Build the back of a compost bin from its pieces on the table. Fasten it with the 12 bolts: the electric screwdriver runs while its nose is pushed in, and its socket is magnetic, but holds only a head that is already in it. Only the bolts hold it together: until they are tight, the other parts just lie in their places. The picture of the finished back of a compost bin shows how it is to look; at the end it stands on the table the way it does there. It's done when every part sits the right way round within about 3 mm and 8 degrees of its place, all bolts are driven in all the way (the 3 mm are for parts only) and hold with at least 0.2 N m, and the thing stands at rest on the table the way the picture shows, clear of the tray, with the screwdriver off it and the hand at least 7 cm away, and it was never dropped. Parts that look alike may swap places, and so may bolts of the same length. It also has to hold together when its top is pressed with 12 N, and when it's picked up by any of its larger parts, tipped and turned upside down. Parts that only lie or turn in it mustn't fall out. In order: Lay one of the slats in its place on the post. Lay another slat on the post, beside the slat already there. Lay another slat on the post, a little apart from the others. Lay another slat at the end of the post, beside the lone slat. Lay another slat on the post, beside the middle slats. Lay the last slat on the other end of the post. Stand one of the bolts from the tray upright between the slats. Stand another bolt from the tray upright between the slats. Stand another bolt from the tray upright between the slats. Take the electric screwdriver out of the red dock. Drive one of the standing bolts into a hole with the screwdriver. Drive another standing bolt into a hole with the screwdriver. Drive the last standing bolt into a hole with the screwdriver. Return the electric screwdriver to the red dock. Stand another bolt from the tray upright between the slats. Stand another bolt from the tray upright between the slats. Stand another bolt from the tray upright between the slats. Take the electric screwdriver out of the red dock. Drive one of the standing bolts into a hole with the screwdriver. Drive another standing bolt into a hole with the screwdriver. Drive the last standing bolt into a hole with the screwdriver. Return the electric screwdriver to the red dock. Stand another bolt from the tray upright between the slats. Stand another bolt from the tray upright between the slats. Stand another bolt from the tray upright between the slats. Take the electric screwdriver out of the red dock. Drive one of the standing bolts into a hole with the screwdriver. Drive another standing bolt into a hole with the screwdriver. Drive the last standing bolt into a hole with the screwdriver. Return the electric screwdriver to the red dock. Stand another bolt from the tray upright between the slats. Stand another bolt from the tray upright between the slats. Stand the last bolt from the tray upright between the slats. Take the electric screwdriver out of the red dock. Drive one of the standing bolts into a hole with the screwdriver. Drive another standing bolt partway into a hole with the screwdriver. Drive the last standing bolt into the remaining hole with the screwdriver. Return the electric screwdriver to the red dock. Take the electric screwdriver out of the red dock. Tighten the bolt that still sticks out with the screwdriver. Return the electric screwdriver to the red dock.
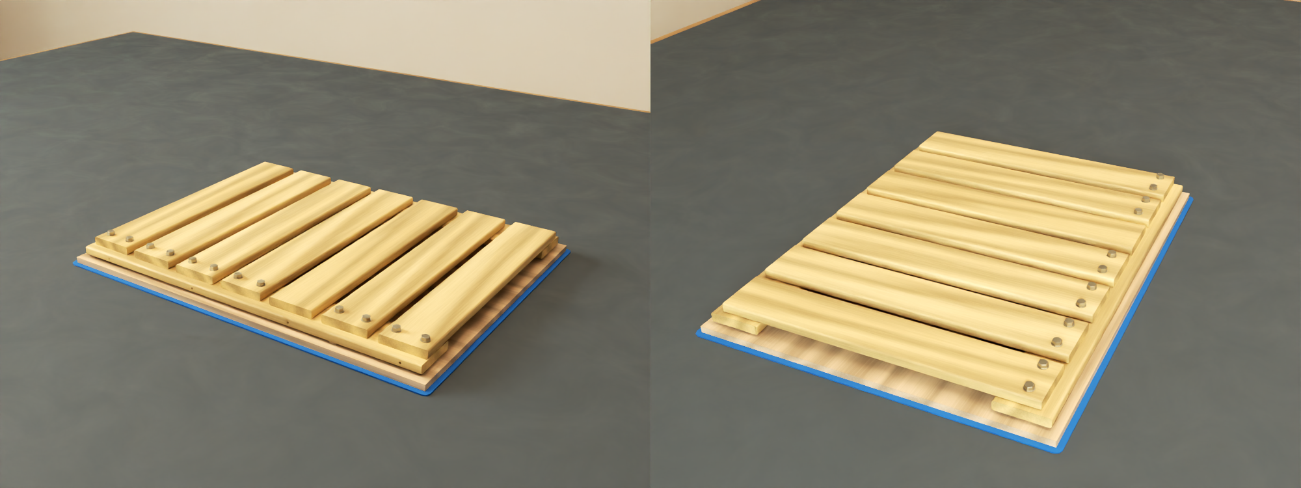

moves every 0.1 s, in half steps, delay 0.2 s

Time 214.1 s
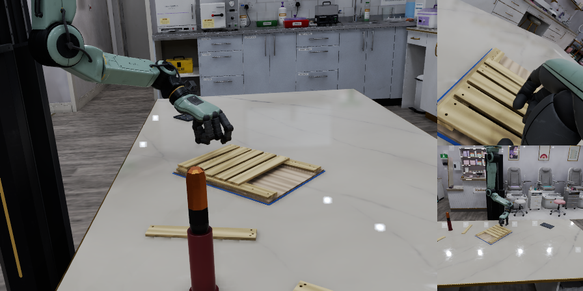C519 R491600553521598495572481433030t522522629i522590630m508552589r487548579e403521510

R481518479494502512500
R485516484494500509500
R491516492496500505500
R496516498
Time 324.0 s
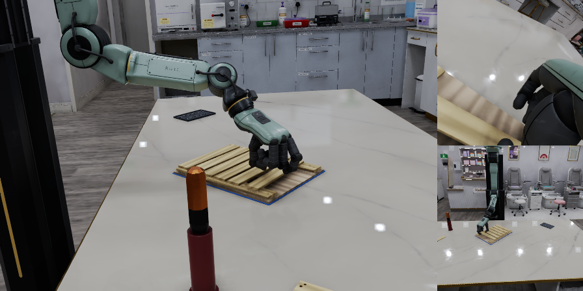C519 R529602503504600498574495432030t521522629i522590630m508553589r487548580e420523522

R523494540504500505500
R514496525
hold
R500500500503500500500
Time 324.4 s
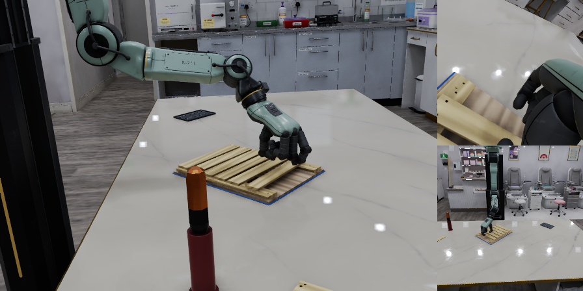C519 R535600513501600501573500432030t521522629i522590630m508553589r487548580e426522523

hold
hold
hold
hold
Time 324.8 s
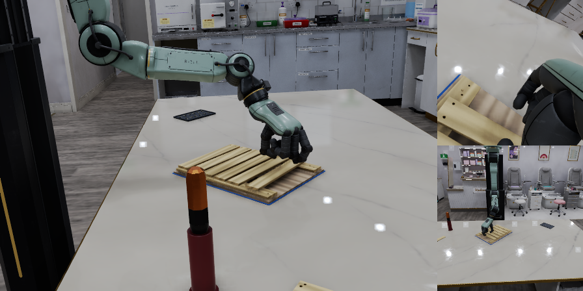C519 R536600513500600502573501432030t521522629i522590630m508553589r487548580e426522523

hold
hold
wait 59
R492500493501500502500
R477502480504500505500
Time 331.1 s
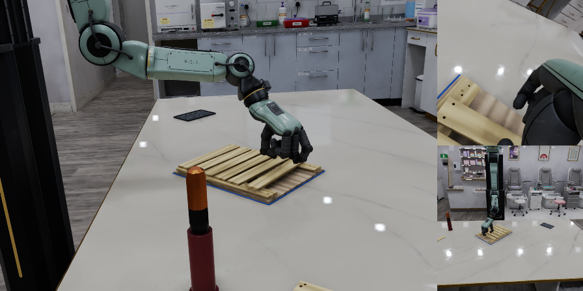C519 R536600513500600502573501432030t521522629i522590630m508553589r487548580e426522523

R465506467506500508500
R459508459507500510500
R456508455508498511500
R455508457508500511500
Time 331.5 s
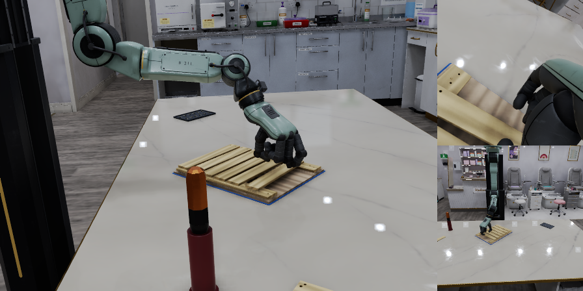C519 R528601507495600506573508432030t521522629i522590630m508553589r487548580e422522522

R458508461507500510500
R465508467506500508500
R476510478504500505500
R491510492
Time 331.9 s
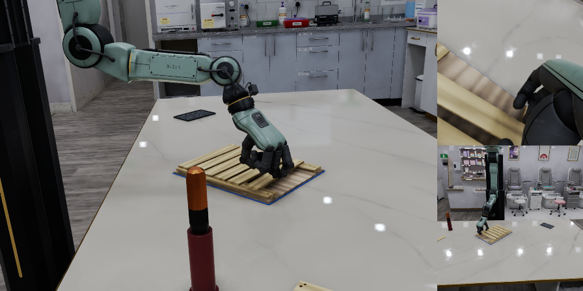C519 R519603499488598513573518433030t521522629i522590630m508553589r487548580e418523521

R499512498
R500512500
R498510501
hold
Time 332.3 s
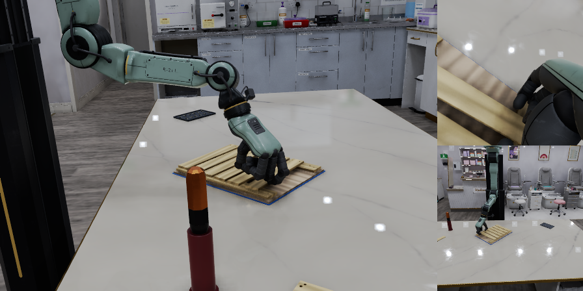C519 R517606497487598513572519434030t521522629i522590630m508553589r487548580e417523521

R497500502
hold
R497498502
R497498502
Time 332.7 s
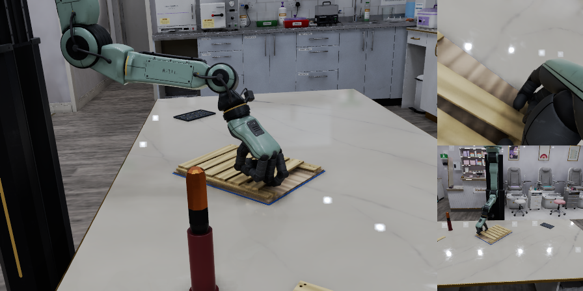C519 R517606498487598513573518434030t521522629i522590630m508553589r487548580e417523521

R497500502
R497502502
R495500504
R496500505
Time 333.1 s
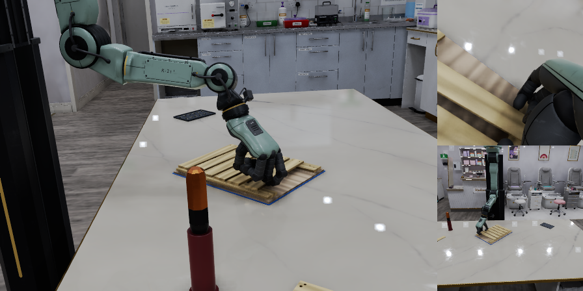C519 R516606498487598513572518434030t521522629i522590630m508553589r487548580e416523522

R498500504
R497500502
R497500502
R497500502
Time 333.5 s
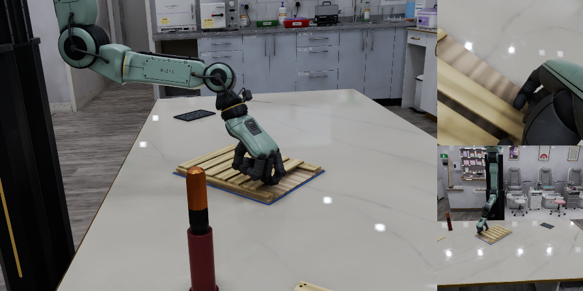C519 R516606499487598513572518434030t521522629i522590630m508553589r487548580e415523522

R497498502
R498496504
R500494503
R500488500
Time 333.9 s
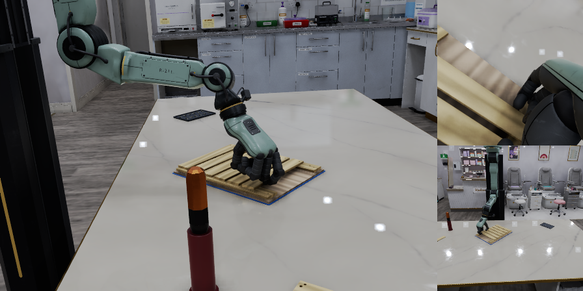C519 R515606500487598513572518434030t521522629i522590630m508553589r487548580e415523522

R509484506499500498500
R523488520496500495500
R536492531494500492500
R542492539491500492500
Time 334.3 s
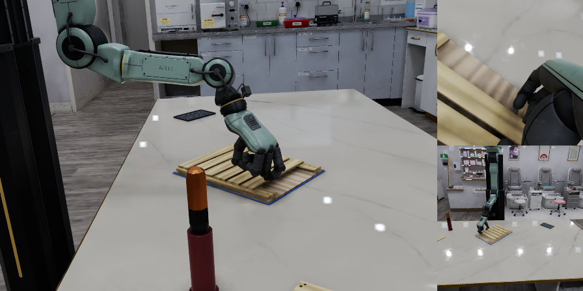C519 R517603502489599512573516433030t521522629i522590630m508553589r487548580e415523522

R545490543491500492500
R548488546493500490500
R541490541493500490500
R533494533494500492500
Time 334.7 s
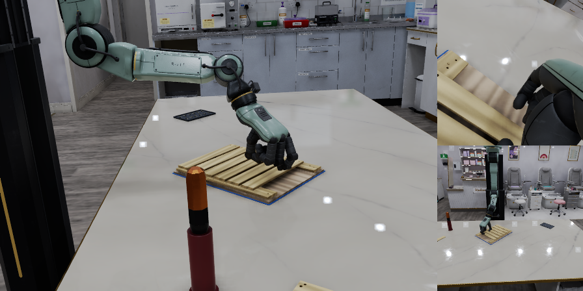C519 R528601511496600505573507432030t521522629i522590630m508553589r487548580e421523522

R520496520496500495500
R509498508
hold
hold
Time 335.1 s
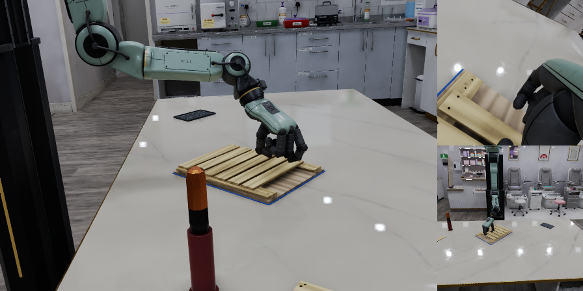C519 R533600516500600501573501432030t521522629i522590630m508553589r487548580e424522523

hold
hold
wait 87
R497496500
R486482501
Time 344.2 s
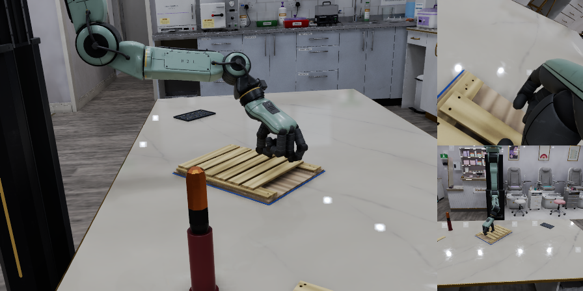C519 R533600516500600502574502432030t521522629i522590630m508553589r487548580e424522523

R471470502
R455470504
R442478504
R427490503
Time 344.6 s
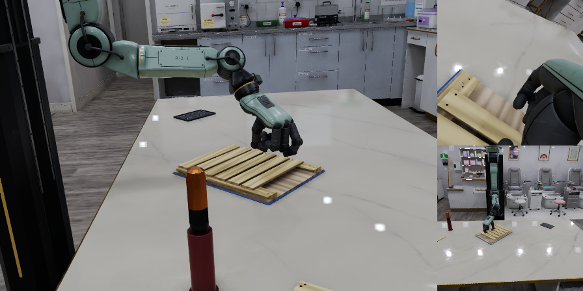C519 R527595516500600502573501432030t521522629i522590630m508553589r487548580e417523523

R418500505500500500500
R431502505
R452500504
R478500501
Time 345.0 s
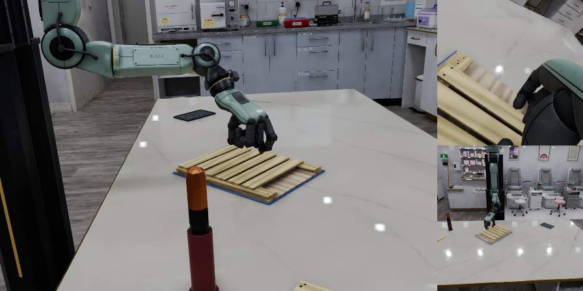C519 R511593517501600502573501432030t521522629i522590630m508553589r487548580e401522521

R496502501
hold
hold
hold
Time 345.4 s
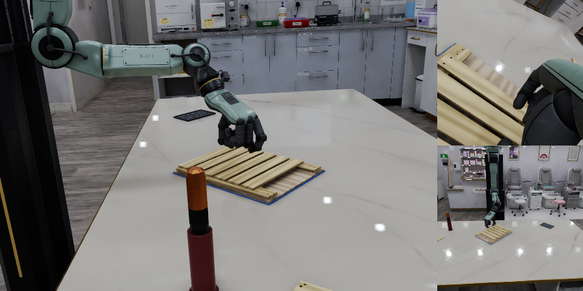C519 R508594517500600502573501432030t521522629i522590630m508553589r487548580e399522520

hold
hold
R499500498 B499500497
R500500493 B497500492
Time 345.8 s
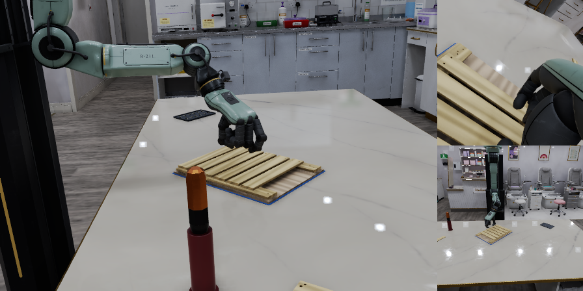C519 R508594517500600502573501432030t521522629i522590630m508553589r487548580e399522520

R498500487500502500500 B495500485
R497500482500506500500 B493500479
R496500478500506500500 B491500472
R497500477500506500500 B489500466
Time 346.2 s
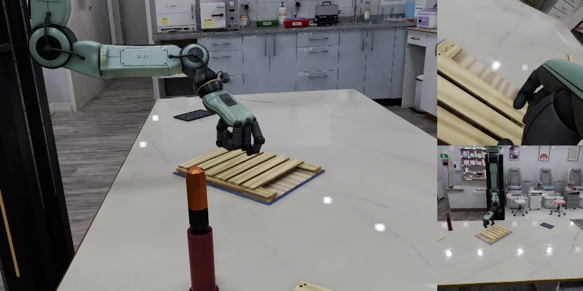C519 R505594510500600502569501428030t521522629i522590630m508553589r487548580e396522520

R497500477500506500500 B487500460
R496498478 B485501455
R494498482499504498500 B484501450
R492500483499506498500 B483501447
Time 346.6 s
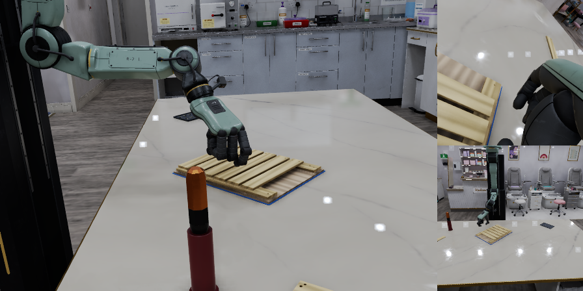C519 R497594492500600502557502418030t521522629i522590630m508553589r487548580e390522521

R495500486 B481501443
R495500486500504500500 B479501440
R493500488500504500500 B479501438
R494498489 B479501435
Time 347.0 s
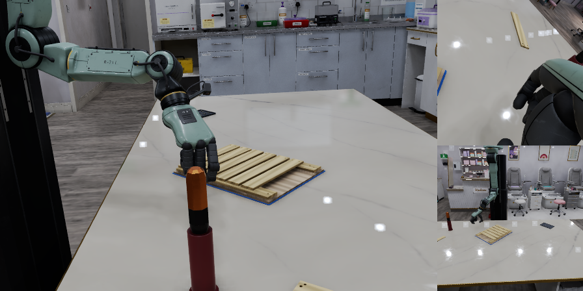C519 R480594471501600502538501408030t521522629i522590630m508553589r487548580e382522522

R496498491498502501500 B478502433
R498500494 B477502432
R499500498500502500500 B478502434
B478501436
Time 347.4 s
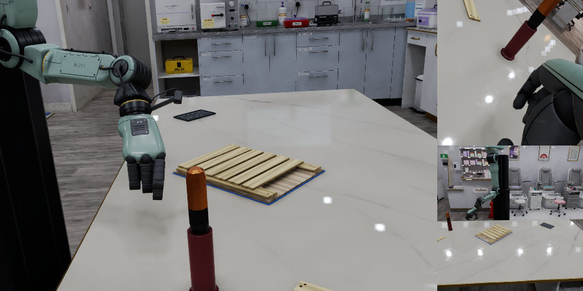C519 R456594453501600501517501401030t521522629i522590630m508553589r487548580e373522526

R502500503 B478501436
B479502436
R501500502500498500500 B480501439
R505500504 B481501444
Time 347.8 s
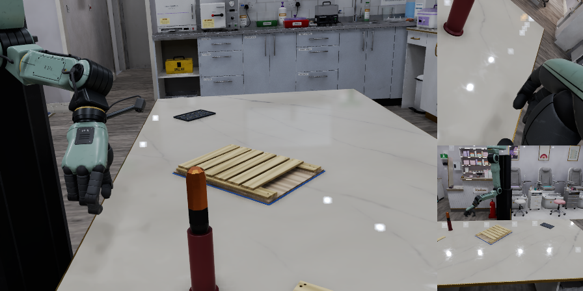C519 R431594443501600501496501400030t521522629i522590630m508553589r487548580e364522530

R510500507498498501500 B483501447
R512500509498496501500 B484501450
R513500508500496500500 B485501455
R513500508502496499500 B487501461
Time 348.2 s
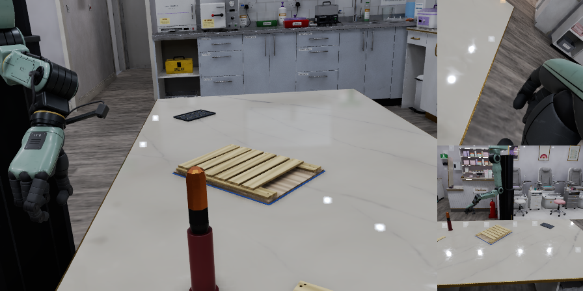C519 R412594439501600501482501402030t521522629i522590630m508553589r487548580e358522535

R516500508500496500500 B489501467
R520500510500496500500 B491501473
R520500510500494500500 B493501478
R519500508500494500500 B495501485
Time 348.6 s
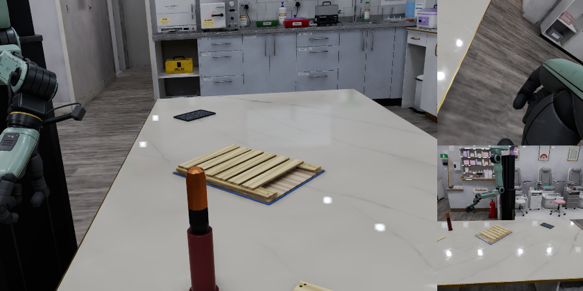C519 R401593439502600501474501403030t521522629i522590630m508553589r487548580e354522538

R522502509500494500500 B497501491
R522502509500494500500 B500501498
R523500510502494499500 B507501507
R527500512502494499500 B517501517
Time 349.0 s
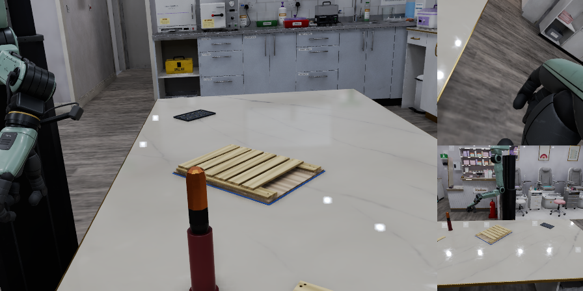C519 R402594441501600500476501403030t521522629i522590630m508553589r487548580e352522539

R530502513500492500500 B527501525
R527504509501492502500 B536501532
R524502509501494502500 B543502539
R521500511500494500500 B549502547
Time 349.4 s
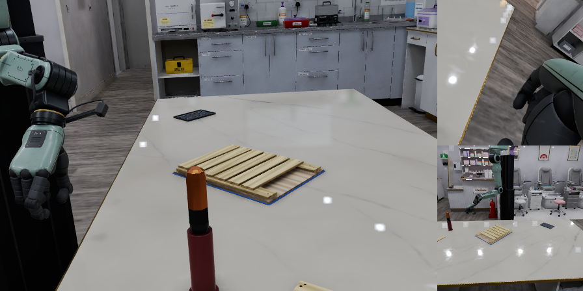C519 R422594440501600501490501401030t521522629i522590630m508553589r487548580e358522529

R518500514502494499500 B554503551
R515502513502494499500 B556503556
R514500509500494500500 B558503557
R508500507 B557503557
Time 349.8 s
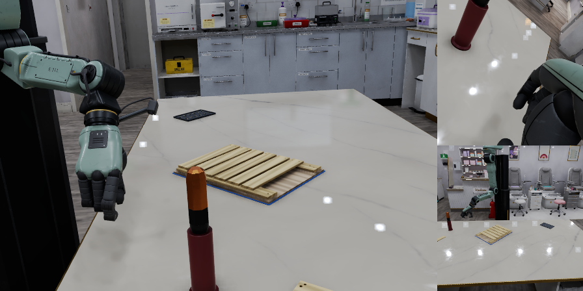C519 R455593438501600501511501401030t521522629i522590630m508553589r487548580e374522511

B555503555
R498500501 B551503551
R495500496500502500500 B546502545
R490500490500504500500 B538502538
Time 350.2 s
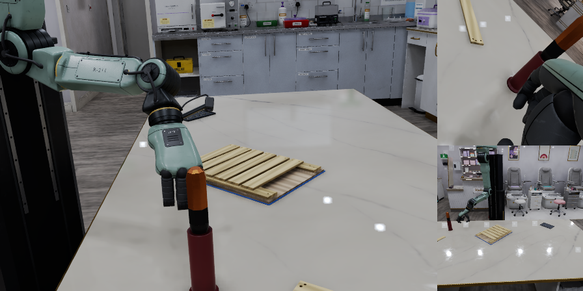C519 R488594438501600501529501404030t521522629i522590630m508553589r487548580e394522495

R488498484500506500500 B530501530
R484496482500508500500 B522501520
R482498476499508498500 B512500510
R481498475499508498500
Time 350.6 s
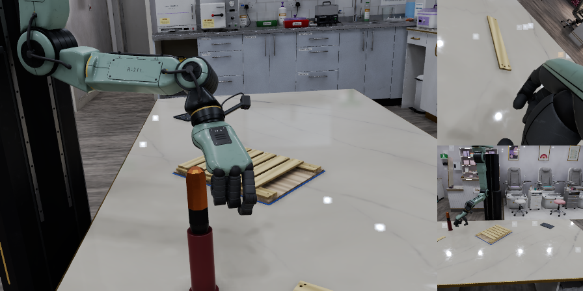C519 R504594437500600502534502406030t521522629i522590630m508553589r487548580e407522489

R481498479500506500500
R489498488500504500500
R499500496
hold
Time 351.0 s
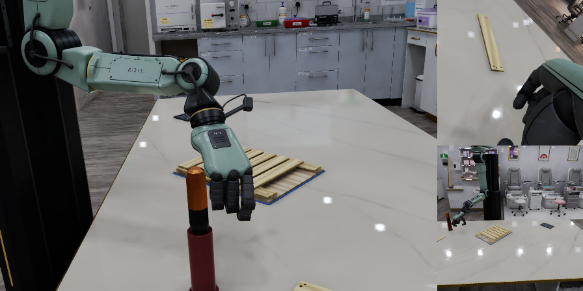C519 R501593432501600502530502405030t521522629i522590630m508553589r487548580e408522489

R500500497
hold
hold
R499500498
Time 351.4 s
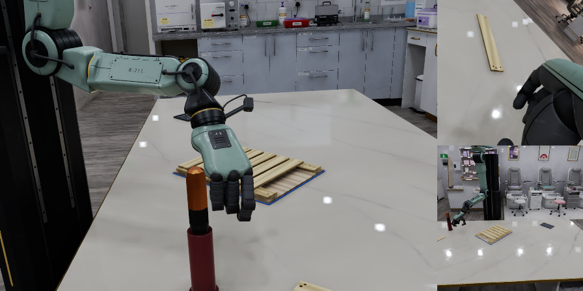C519 R502594432501600502530502405030t521522629i522590630m508553589r487548580e408522489

R500500497500502500500
R501500502500500500500
hold
R500490500
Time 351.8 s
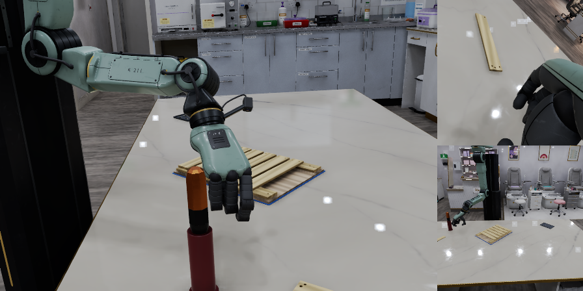C519 R502594432501600502530501405030t521522629i522590630m508553589r487548580e408522489

R502472499
R502450499
R500428500
R498412501
